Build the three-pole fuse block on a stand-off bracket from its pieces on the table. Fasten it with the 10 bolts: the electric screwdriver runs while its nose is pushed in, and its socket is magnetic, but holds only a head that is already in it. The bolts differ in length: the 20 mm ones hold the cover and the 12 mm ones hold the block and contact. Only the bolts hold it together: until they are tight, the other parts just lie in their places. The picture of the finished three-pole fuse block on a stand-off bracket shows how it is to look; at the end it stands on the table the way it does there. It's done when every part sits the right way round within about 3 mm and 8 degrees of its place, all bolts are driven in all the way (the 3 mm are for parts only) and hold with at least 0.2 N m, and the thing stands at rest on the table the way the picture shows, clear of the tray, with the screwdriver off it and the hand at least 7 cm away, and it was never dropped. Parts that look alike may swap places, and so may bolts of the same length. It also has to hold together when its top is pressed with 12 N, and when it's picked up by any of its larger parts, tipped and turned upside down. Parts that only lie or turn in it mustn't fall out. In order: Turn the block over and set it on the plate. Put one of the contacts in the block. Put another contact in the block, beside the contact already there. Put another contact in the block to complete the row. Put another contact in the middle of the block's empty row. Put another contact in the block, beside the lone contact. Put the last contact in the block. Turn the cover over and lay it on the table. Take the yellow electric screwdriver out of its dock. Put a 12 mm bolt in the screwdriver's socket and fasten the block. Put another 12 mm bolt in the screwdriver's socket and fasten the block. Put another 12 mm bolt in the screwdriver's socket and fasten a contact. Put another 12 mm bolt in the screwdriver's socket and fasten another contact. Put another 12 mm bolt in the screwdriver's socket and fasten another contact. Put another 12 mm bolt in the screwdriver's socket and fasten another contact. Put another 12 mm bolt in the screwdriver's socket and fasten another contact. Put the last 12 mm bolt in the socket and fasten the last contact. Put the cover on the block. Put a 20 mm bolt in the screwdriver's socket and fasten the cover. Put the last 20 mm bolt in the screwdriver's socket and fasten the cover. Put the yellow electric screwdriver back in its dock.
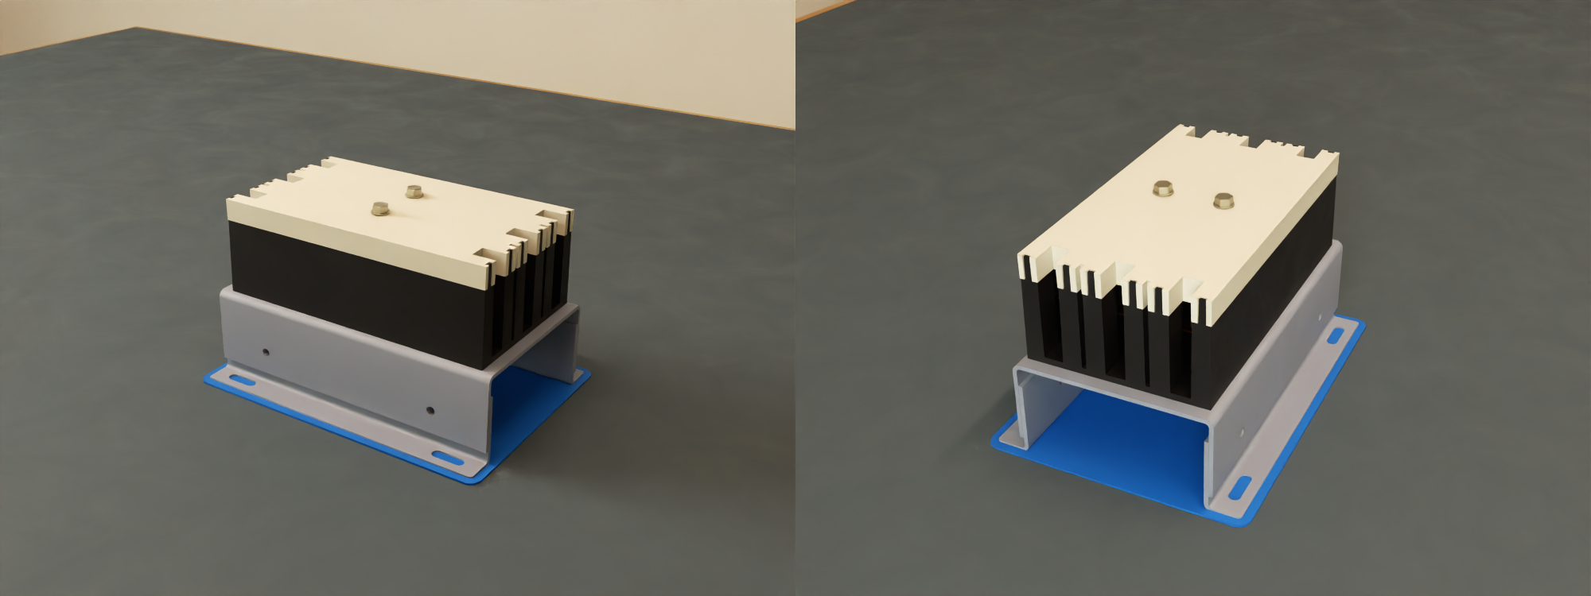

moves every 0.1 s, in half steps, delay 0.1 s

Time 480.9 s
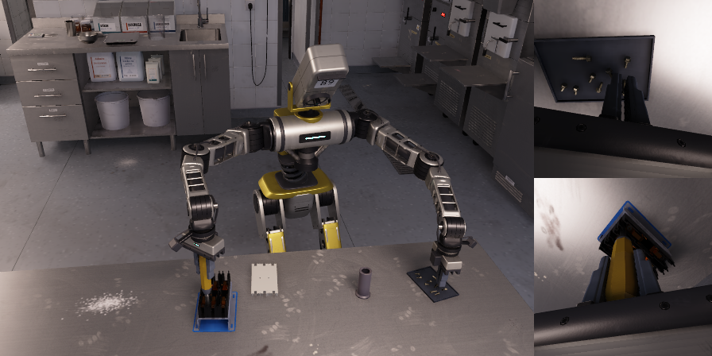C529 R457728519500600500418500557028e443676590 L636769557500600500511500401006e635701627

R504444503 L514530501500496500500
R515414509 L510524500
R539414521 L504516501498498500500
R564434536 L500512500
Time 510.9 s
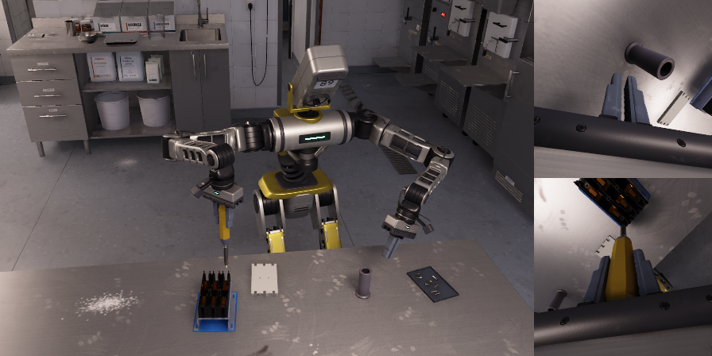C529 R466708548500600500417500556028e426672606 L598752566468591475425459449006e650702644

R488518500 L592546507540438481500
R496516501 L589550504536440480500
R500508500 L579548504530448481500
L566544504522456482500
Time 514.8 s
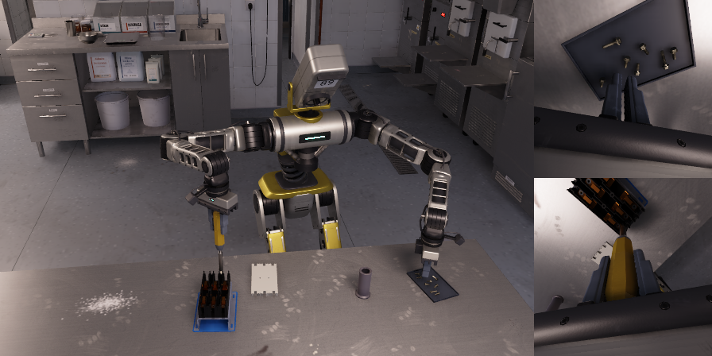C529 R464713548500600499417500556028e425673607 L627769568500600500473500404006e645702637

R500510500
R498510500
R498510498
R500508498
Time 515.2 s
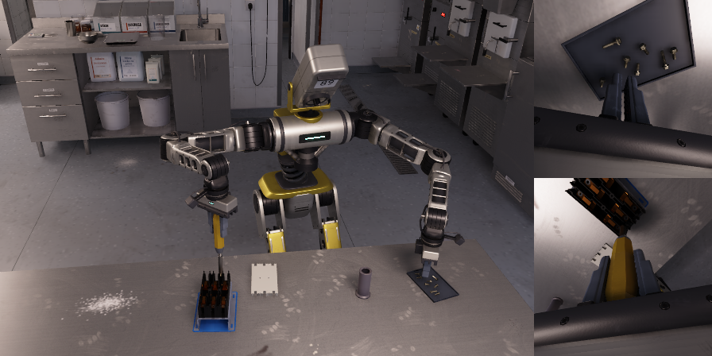C529 R464715548500600499417500556028e425674607 L627769568500600500473500404006e645702637

R500508498
R500506498
R500506498
R500504500
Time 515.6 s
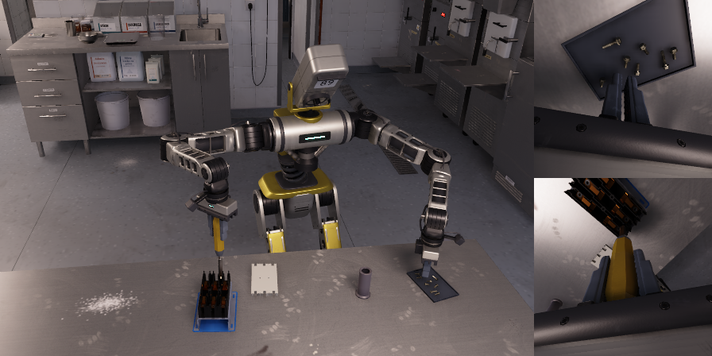C529 R464717547500600499417500556028e425675607 L627769568500600500473500404006e645702637

R500504500
R500504500
hold
R500502502
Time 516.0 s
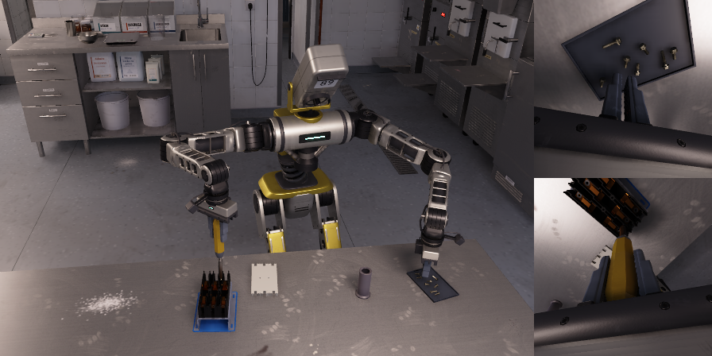C529 R464718547500600499417500556028e425675607 L627769568500600500473500404006e645702637

R500504502
R500504500
R500502500
R500502500
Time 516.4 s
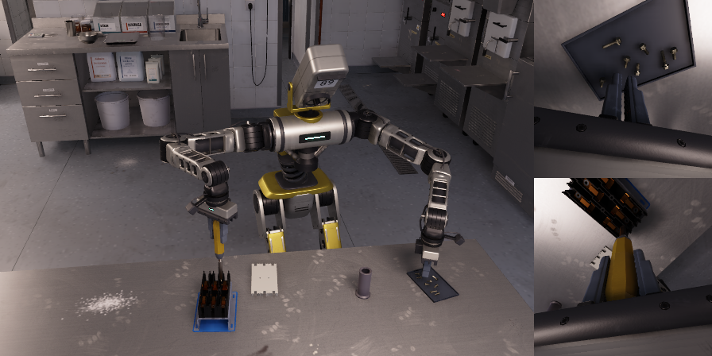C529 R464719547500600499417500556028e424675607 L627769568500600500473500404006e645702637

R500502500
R500502500
R500504500
R502508500
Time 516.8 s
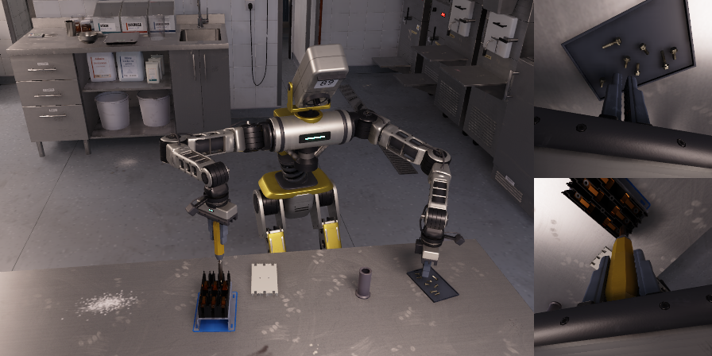C529 R464720547500600499417500556028e424676607 L627769568500600500473500404006e645702637

R502510500
R500510500
R500510500
R500510500
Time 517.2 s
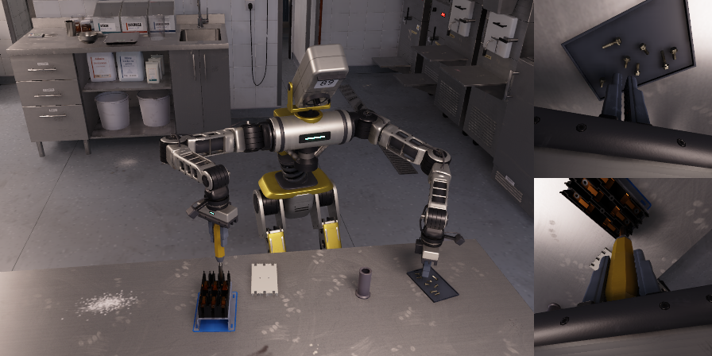C529 R464723547500600499417500556028e424676607 L627769568500600500473500404006e645702637

R500508500
R498512500
R498514500
hold
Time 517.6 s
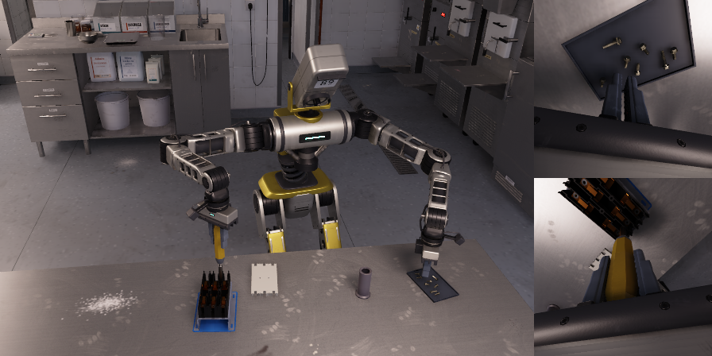C529 R464725547500600499417500556028e424677607 L627769568500600500473500404006e645702637

L500500500
hold
hold
hold
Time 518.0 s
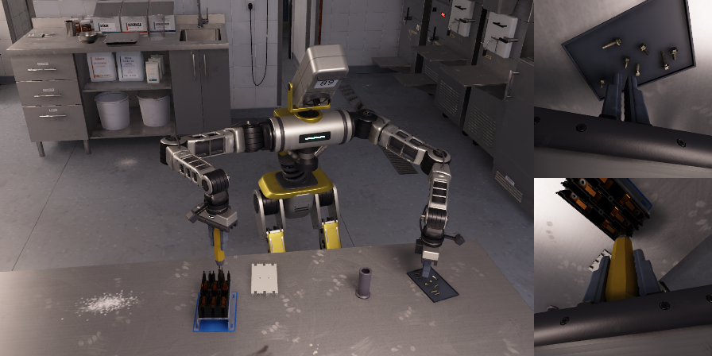C529 R464726547500600500417500556028e424677607 L627769568500600500473500404006e645702637

R500502500
R500508500
R500512500
R500514500
hold
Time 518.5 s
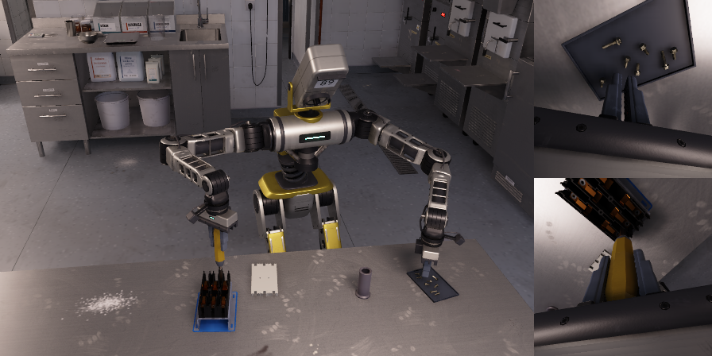C529 R464727547500600499417500556028e424677607 L627769568500600500473500404006e645702637

hold
R500510500
hold
R498512500
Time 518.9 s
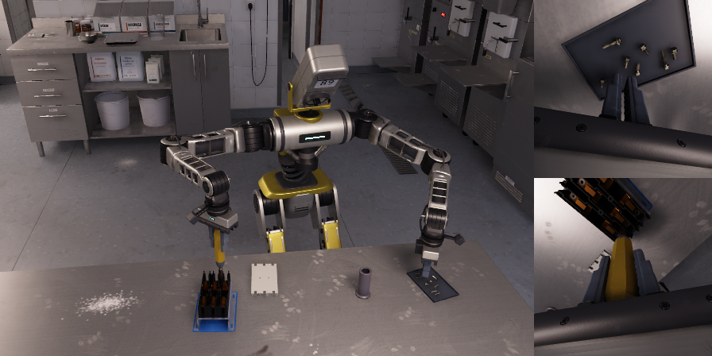C529 R464727547499600499417500556028e424677607 L627769568500600500473500404006e645702637

hold
R500512500500502500500
hold
hold
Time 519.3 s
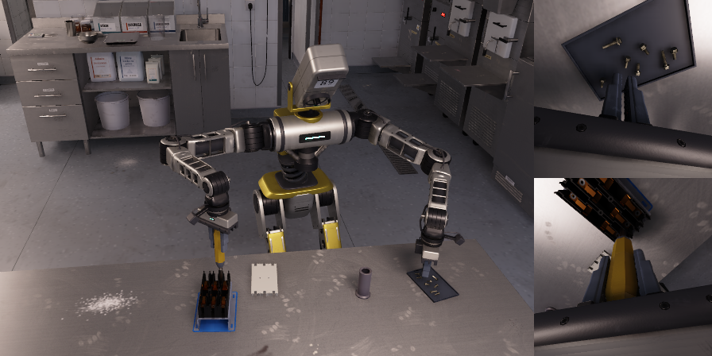C529 R464727547499600499417500556028e424677607 L627769568500600500473500404006e645702637

R498514500
R498512500
hold
R498512502
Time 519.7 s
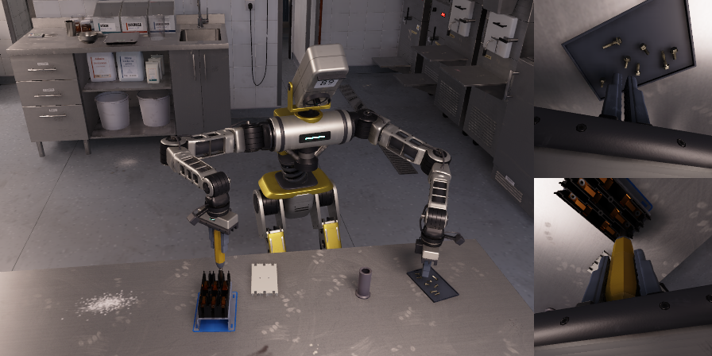C529 R464728547499600499417500556029e424678607 L627769568500600500473500404006e645702637

hold
R500512502
R500512500
R500514500
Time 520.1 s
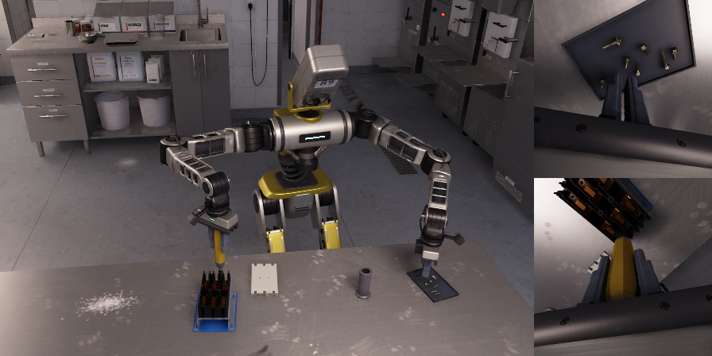C529 R464728547499600499417500556029e424678607 L627769568500600500473500404006e645702637

hold
hold
hold
hold
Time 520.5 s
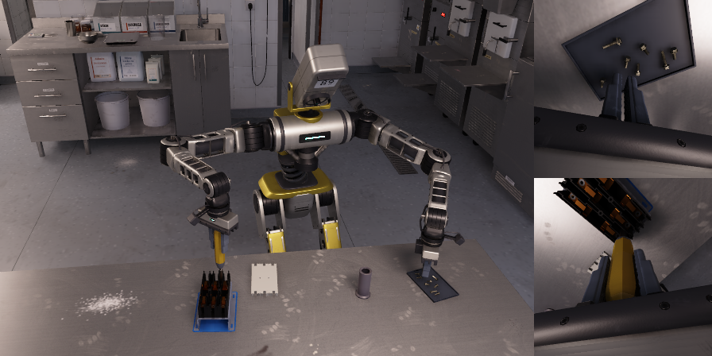C529 R464728547499600499417500556029e424678607 L627769568500600500473500404006e645702637

hold
hold
R500512502
hold
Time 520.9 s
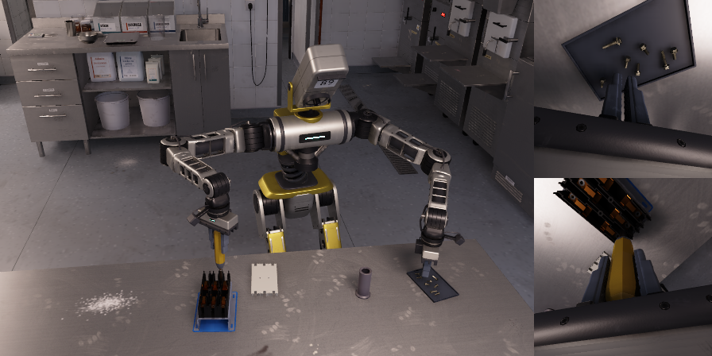C529 R464728547499600499417500556029e424678607 L627769568500600500473500404006e645702637

R498512502
R498514500
hold
hold
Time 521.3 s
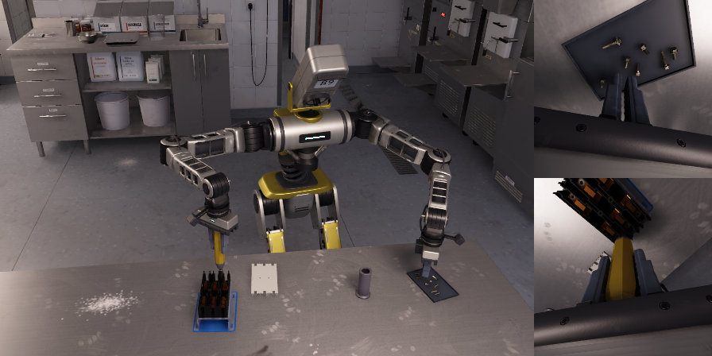C529 R464728547499600499417500555030e424678607 L627769568500600500473500404006e645702637

R500512502
hold
hold
Re501584494
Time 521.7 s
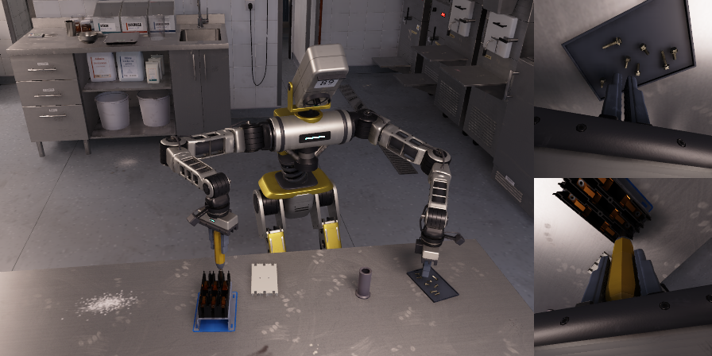C529 R464728547499600499417500556030e424678607 L627769568500600500473500404006e645702637

hold
R496508501
R494500501
R498496502
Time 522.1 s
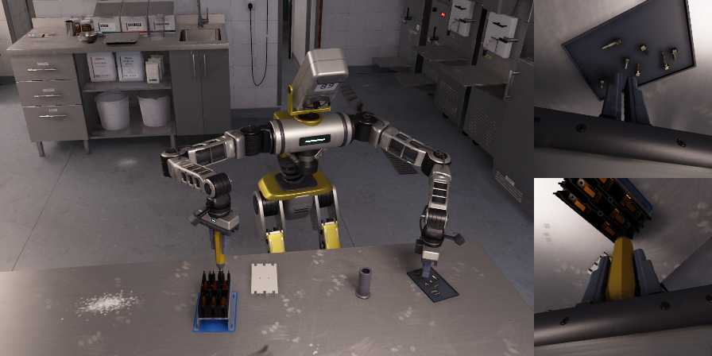C529 R464728547499600499417500556030e424688606 L627769568500600500473500404006e645704637

hold
hold
hold
hold
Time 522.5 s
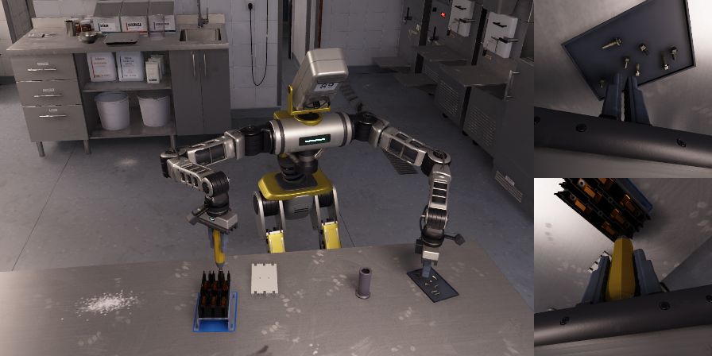C529 R463727547500600499417500556030e424688606 L627769568500600500473500404006e645704637

R500504500
R500508500
R500510500
R500510500
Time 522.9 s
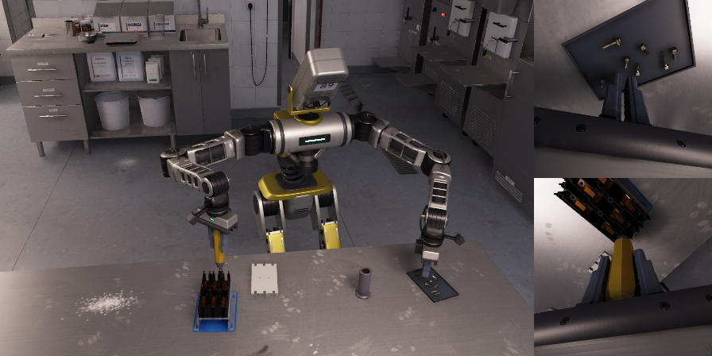C529 R463728547500600499417500556030e424688606 L627769568500600500473500404006e645704637

R500510500
R500512500
hold
hold
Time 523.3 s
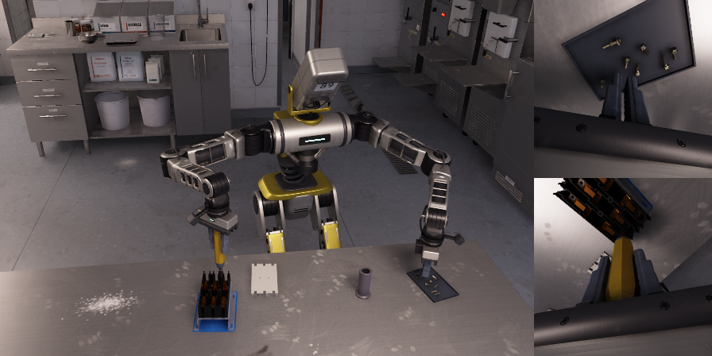C529 R464728547499600499417500556030e424688606 L627769568500600500473500404006e645704637

R500512500
hold
hold
hold
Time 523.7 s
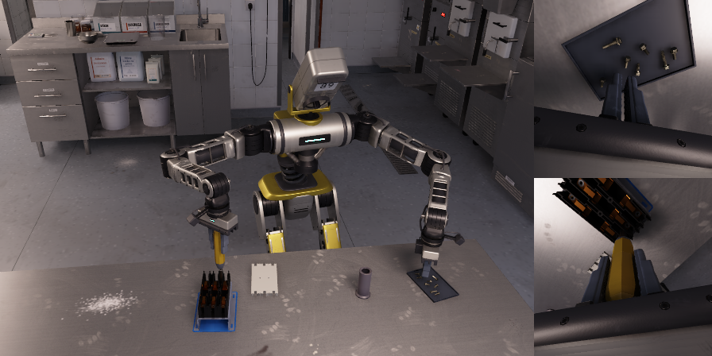C529 R464728547499600499417500556030e424688606 L627769568500600500473500404006e645704637

R500512500
hold
hold
hold
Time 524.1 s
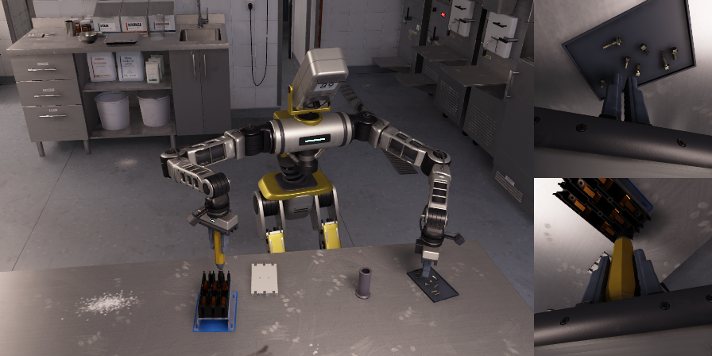C529 R464728547499600499417500556030e424688606 L627769568500600500473500404006e645704637

hold
Re500526500
hold
hold
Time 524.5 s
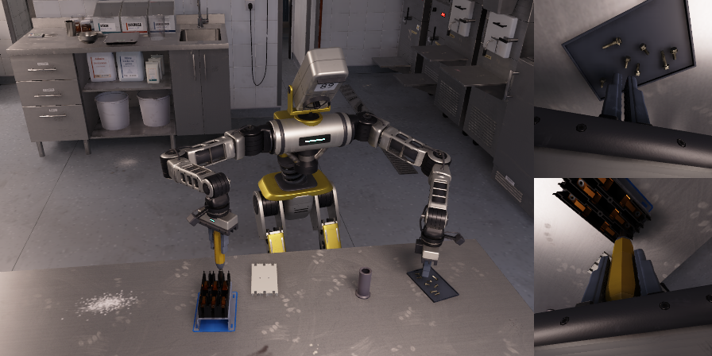C529 R464728547499600499417500556030e425691605 L627769568500600500473500404006e645705637

hold
hold
hold
hold
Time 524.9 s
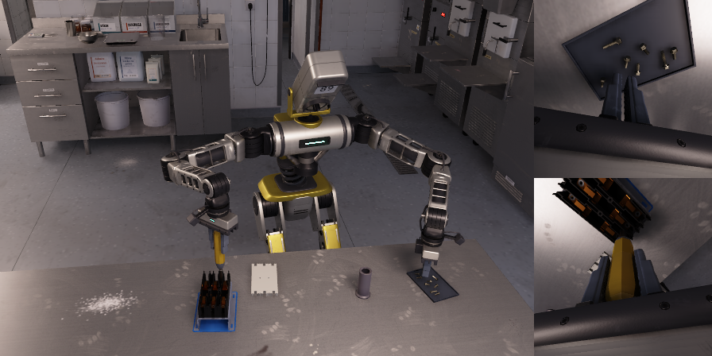C529 R464728547499600499417500556030e425691605 L627769568500600500473500404006e645705637

hold
hold
hold
hold
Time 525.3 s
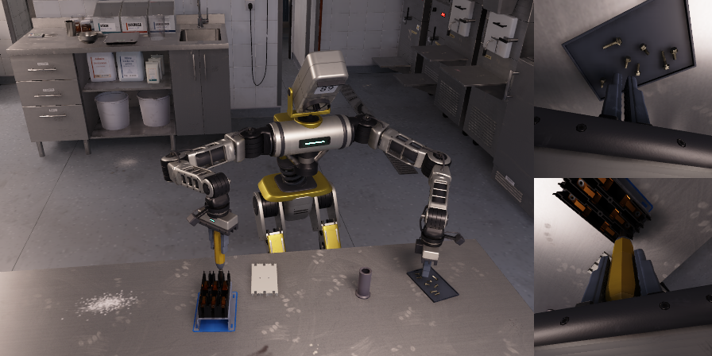C529 R464728547499600499417500556030e425691605 L627769568500600500473500404006e645705637

hold
hold
hold
hold
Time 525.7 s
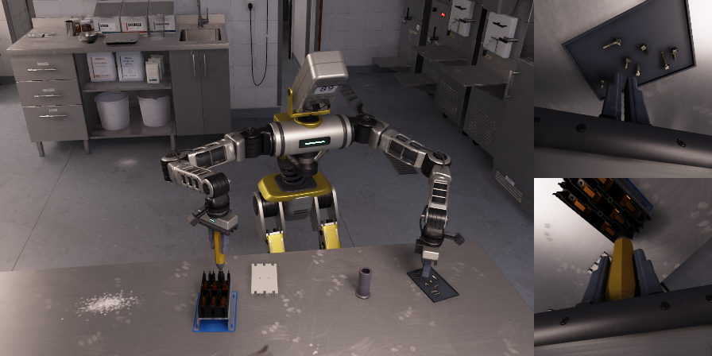C529 R464728547499600499417500556030e425691605 L627769568500600500473500404006e645705637

hold
hold
hold
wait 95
L500500498500500500506
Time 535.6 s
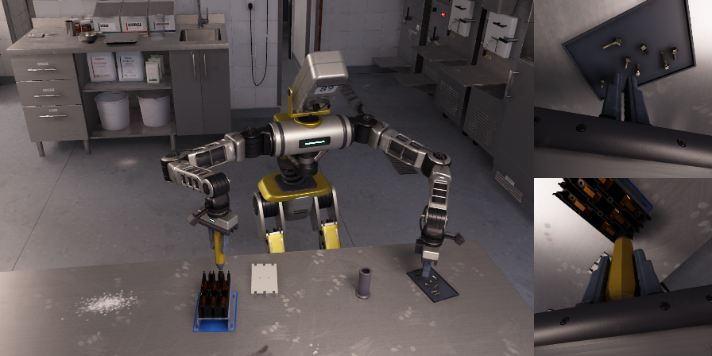C529 R464728547499600499417500556030e425691605 L627769568500600500473500404006e645705637

R500500500 L503500494500488500500
R500480502 L506500489500470500500
R500460502 L509502483500450500500
R500442500 L512502480500436500500
